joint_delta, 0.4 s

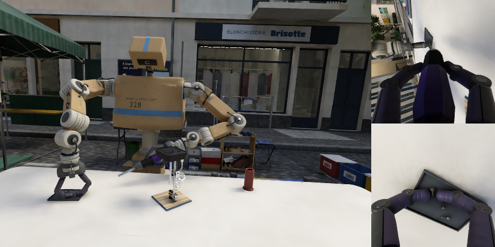R joints 90 2 -138 52 -46 28 -151, 486 -186 2, -2 4 -100, 54 -84 -5, 9, tips 0 -13 130, 0 12 130. L joints 28 55 -74 124 -3 -11 41, 322 70 105, 41 -83 -37, -16 34 -93, 27, tips 0 23 145, 0 -20 145. Torso joints 486. Base. Camera 1155 258 409, -99 -3 -14, -4 100 4

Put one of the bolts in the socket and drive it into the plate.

R495499498495503500500491t500505498i500494497 L500501500501500500501485t500474489i500536481 B500500500
